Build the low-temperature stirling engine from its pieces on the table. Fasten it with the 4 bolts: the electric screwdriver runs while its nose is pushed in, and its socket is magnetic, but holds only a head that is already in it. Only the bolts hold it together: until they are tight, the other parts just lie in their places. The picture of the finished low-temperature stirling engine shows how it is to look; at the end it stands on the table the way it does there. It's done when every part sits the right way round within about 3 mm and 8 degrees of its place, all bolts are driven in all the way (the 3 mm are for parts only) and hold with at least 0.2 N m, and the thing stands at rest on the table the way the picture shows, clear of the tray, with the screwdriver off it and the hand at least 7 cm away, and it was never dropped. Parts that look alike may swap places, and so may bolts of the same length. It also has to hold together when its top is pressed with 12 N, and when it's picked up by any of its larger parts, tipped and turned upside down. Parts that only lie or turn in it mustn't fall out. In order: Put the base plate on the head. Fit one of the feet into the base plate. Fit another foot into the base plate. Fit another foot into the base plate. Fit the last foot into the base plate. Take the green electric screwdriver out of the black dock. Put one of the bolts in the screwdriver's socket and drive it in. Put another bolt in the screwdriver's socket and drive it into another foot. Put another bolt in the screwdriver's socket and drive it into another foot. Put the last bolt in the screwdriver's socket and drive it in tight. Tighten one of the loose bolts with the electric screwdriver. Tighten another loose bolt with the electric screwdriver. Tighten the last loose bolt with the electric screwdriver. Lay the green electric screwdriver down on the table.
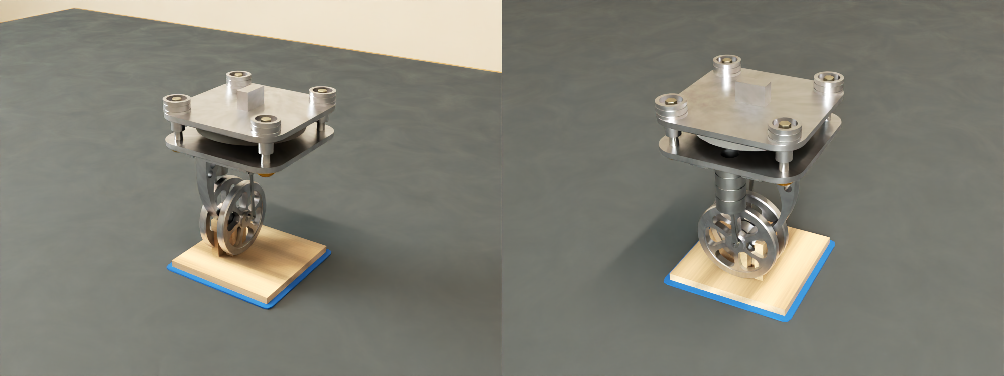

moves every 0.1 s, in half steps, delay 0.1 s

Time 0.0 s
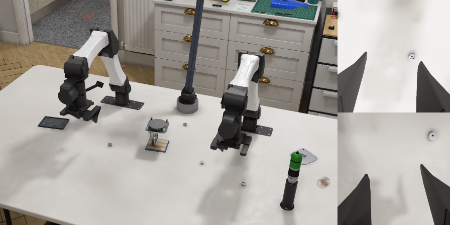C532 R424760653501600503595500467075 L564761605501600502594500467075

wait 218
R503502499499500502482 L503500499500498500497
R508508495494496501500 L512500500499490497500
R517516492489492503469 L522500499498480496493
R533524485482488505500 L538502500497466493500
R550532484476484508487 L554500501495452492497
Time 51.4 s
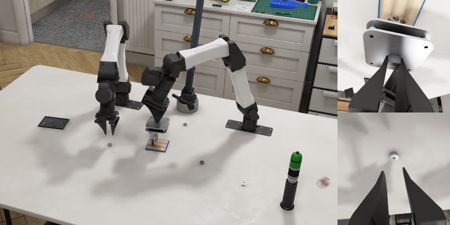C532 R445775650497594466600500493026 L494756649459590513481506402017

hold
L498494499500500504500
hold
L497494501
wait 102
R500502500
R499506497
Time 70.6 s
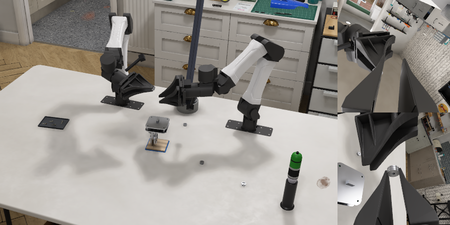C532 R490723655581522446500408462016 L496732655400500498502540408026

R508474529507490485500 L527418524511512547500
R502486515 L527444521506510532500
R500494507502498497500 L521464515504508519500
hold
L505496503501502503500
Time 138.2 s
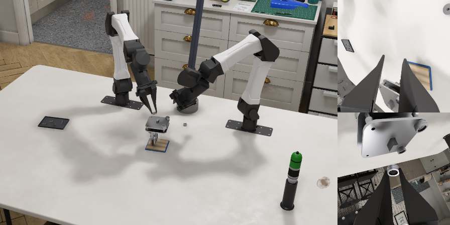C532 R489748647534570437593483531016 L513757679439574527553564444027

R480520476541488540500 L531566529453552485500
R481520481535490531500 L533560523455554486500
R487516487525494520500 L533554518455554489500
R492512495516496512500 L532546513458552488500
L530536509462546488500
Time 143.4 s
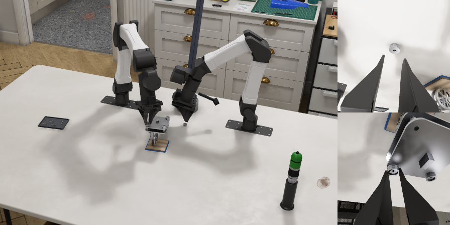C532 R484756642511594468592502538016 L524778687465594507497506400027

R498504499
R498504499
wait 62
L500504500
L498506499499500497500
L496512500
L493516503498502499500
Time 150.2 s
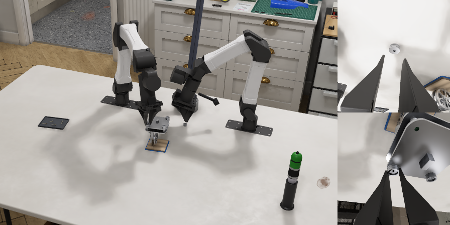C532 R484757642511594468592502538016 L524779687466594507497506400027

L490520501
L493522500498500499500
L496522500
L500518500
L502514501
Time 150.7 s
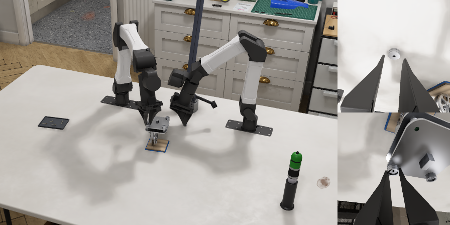C532 R484757642511594468592502538016 L523783687467594506497505400027

hold
hold
hold
L500504500498500499494
hold
hold
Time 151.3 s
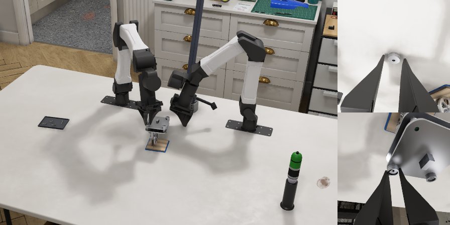C532 R484757642511594468592502538016 L523784688467594506497505400027

L500502500500500500494
hold
L501502503500502500494
hold
L500502500
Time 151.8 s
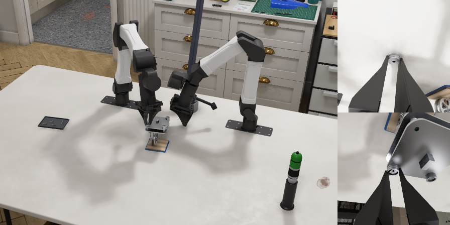C532 R484757642511594468592502538016 L523784688467594506496505400016

hold
hold
L500502500500500500500
L500502500
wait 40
L500500500
L499496502
R499504497500500500515 L499488502502498501500
R499504497500500500508 L496478500506492501500
R498504499 L487468501513484506500
L479462499522470509500
L474456496530458512500
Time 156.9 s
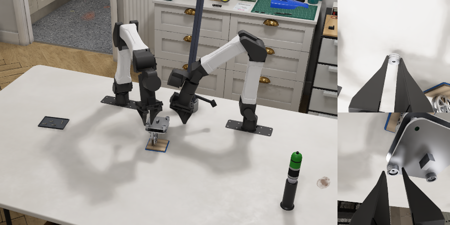C532 R484757642511594468592502538024 L522780688465593509504511401016

R498500499 L469452493538450512500
R498498499 L464446489543446515500
R498492499 L460440484547444515500
R502484497497500498500 L459434479549444516500
R508476491493504493500 L461428471550446517500
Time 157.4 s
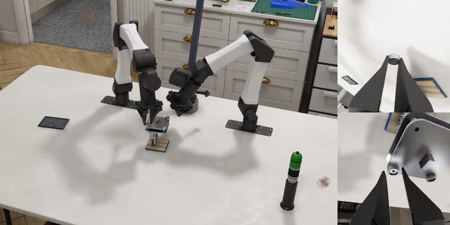C532 R484756642511594468592502538024 L514769685450584521542545421016

R512470484485508486500 L466420467550448517500
R527466476475510475500 L471412460552450518500
R536462473466514464504 L473408457554452520500
R543460473459516456500 L480402450554452520500
R543454477454514450500 L489398446554456520500
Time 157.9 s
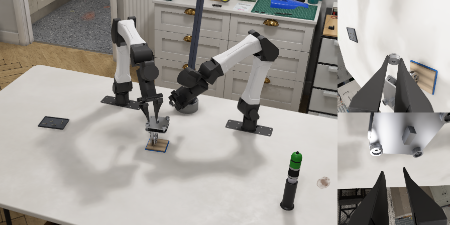C532 R490749637525583450595490531028 L507750676428564528558577472016

R542446486453512447500 L500394443554462520500
R539438498455508444500 L508394441554466520500
R534428514455504444500 L516394441554468520500
R529424530455498444503 L522398446549472519500
R521422546455494444500 L527410453543478518500
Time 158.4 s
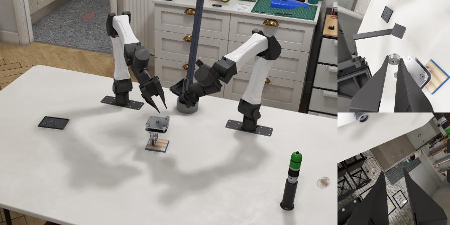C532 R500734636550539423585460534028 L508726662412540526546584527016

R521426558457488445497 L527426460535484515500
R518430566458482446500 L522446472524490510500
R518438566462478448500 L516464482515494507500
R517450560469476455500 L510478492507498504500
R515462552477476465500
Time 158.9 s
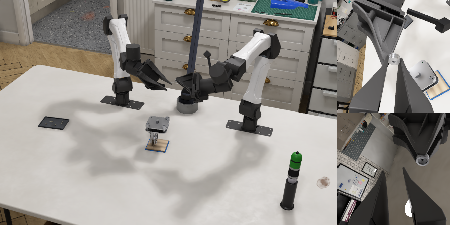C532 R504717649565484426555443561026 L513713654407526524535578551016

R511474540483480475500
R507486526489486484500
R503498514
R501502506
hold
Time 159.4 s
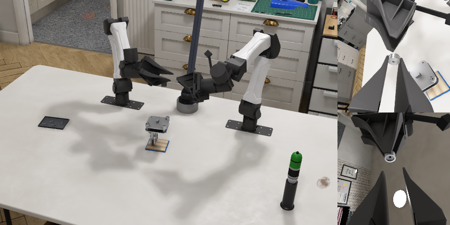C532 R507712656569466437538442572026 L513712654406526524535578552016

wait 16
R500502500
R503502499
R507502497
R509502494501498498500
R513500491
R516498489
R518498490
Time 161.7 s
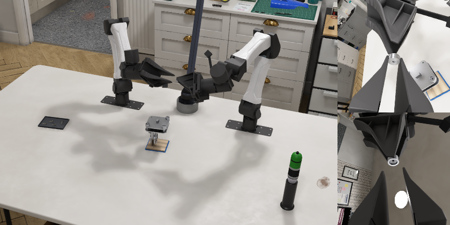C532 R508713655570466437537441572026 L513712654406526524535578552016

R517496492
R514496492
R511496493
R509496494
hold
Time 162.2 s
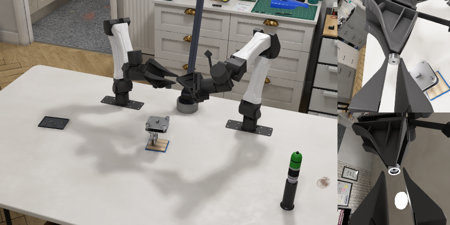C532 R512713653570466437537441572026 L513712654406526524535578552016

R504496498
R503498499500500500494
hold
hold
R501496498498502499494
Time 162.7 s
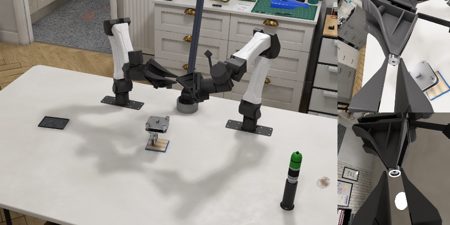C532 R512713653570466437537441572020 L513712654406526524535578552016

hold
R499496497500500500494
hold
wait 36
L501494503501500503515
L501494503501500503511
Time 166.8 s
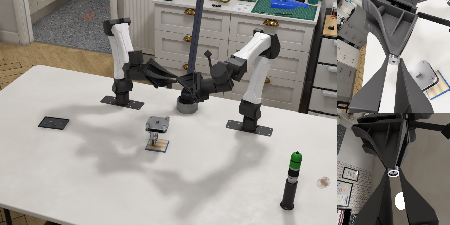C532 R512713653570466437537441572016 L513712654406526524535578552016

hold
hold
hold
hold
hold
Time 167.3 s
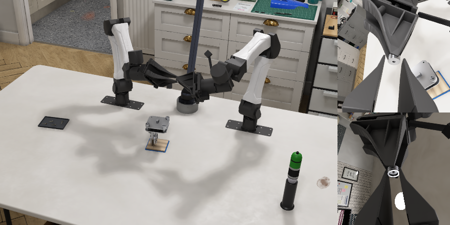C532 R512713653570466437537441572016 L513712654406525524534578552027

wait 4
L502494501
hold
L507494500
R500498500 L513494494499500502505
R497498501 L520496487497498501500
R496500502500502500500 L527500479493496500500
R493508496503504507500 L528510466484492499500
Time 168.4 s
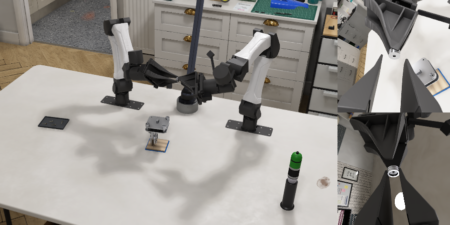C532 R512713653570466437537441572016 L516712652406526523534579551032

R489520484509508513500 L528522451472486499503
R491536469518512523500 L528538433458480495500
R492550457524518534500 L529552419450474490503
R488560459527518543500 L534560412446472485500
R481570467531518552500 L538562408443470481503
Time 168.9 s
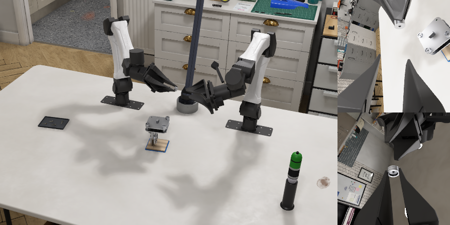C532 R510722647568489427554441560016 L523720637406533498531590530038

R472574485532514558500 L547558407444470477500
R465570504533510561500 L555556409447470476503
R456566522535504562500 L561550413449472473500
R453558534535500562500 L568546418453474470503
R451550540536494560500 L573540421455474467500
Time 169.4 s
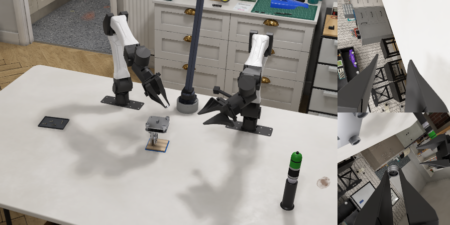C532 R502740647553542427584463540016 L536734615419542459547588497047

R451546540537490558500 L581540423456474465503
R454540535540488556500 L587538429460474463500
R460534527543486553500 L592532435465472462503
R467526519541486547500 L597526440468472461500
R473520516537486539500 L599524444469474459503
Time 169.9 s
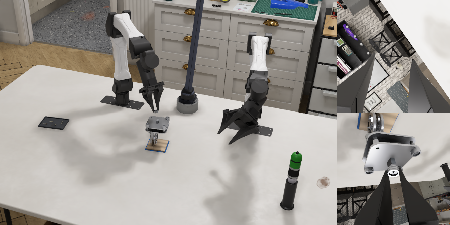C532 R491750655528583453591492541016 L556743598446544429574566484053

R480514513527488529500 L602522443474474458500
R486508510519490519500 L602518443481474459503
R492504505511494509500 L603516442485476460500
L600512442489478460503
L600508442494478461500
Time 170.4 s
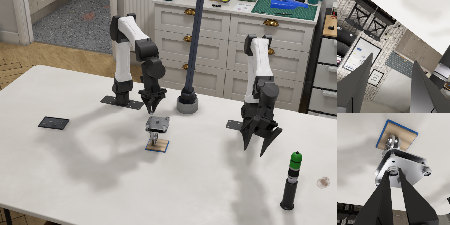C532 R487753658515594471588501547016 L581748584478543412594534493062

L602506443496478462500
L596508452497480467500
L587508463499482471500
L565508475500486477500
L545504481501490484500
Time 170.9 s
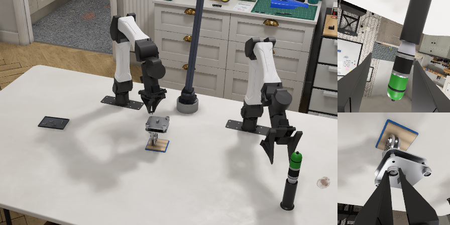C532 R487753658515594471588501547016 L603750573505544410599506508062

L525502490
L511498493499498497500
hold
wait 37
R500504500
R501508498
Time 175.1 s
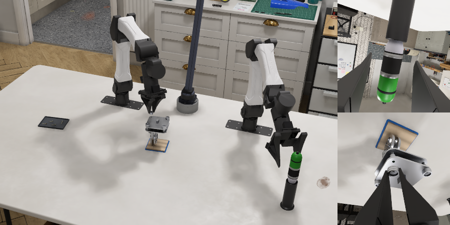C532 R487753658515594471588501547016 L607751571510544411599501511062

R503512499
R502512501
R502514501
R502514501 L504498498
R502512501
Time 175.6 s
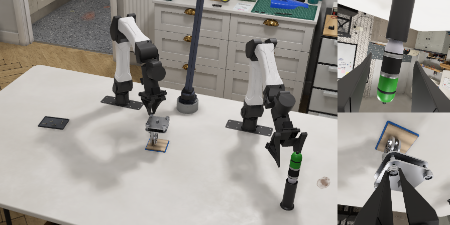C532 R487755658515594471588501548016 L607751571510544411599501511062

R502510501
hold
R501504498
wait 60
R502504501499500502514
R502504501499500502508
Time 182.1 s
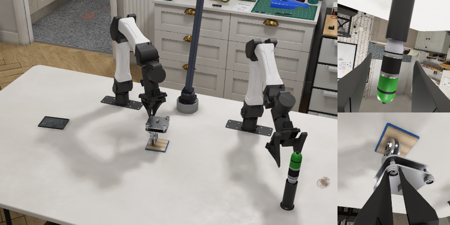C532 R487757658515594471588501548016 L607751571510544411599501512062

R500504500
hold
hold
R503500499500500500500
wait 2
R499496497
R499490497
R495482497500504500503
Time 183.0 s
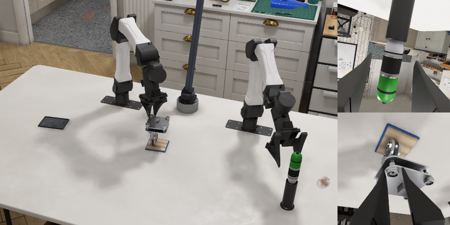C532 R487757658514595471588502547024 L607751571510544411599501512062

R482478491501510498500
R464476482501520498495
R440478472499532497500
R420486469500544496496
R406498469503550495500
